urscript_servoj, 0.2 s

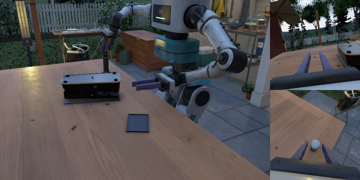R joints 102 83 -111 139 -123 95 -66, 360 -423 930, 27 -43 -86, -85 -52 -1, 64. L joints 26 66 -101 130 -73 -86 117, 393 259 902, 100 0 0, 0 -100 0, 40. Torso joints 362. Base. Camera 754 1157 1282, -34 -86 -38, -93 37 0
servoj([1.7765, 1.4533, -1.9288, 2.4190, -2.1524, 1.6642, -1.1447]) # right
rq_move(128) # right
servoj([0.4559, 1.1564, -1.7563, 2.2606, -1.2826, -1.5032, 2.0468]) # left
rq_move(176) # left
set_torso([0.362])
set_base([0.000, 0.000, 0.0000])

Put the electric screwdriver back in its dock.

servoj([1.8674, 1.4052, -1.8958, 2.4491, -2.0224, 1.7569, -1.1060]) # right
rq_move(176) # right
servoj([0.4590, 1.1606, -1.7563, 2.2680, -1.2796, -1.5017, 2.0436]) # left
set_torso([0.360])
set_base([0.000, 0.000, -0.0004])
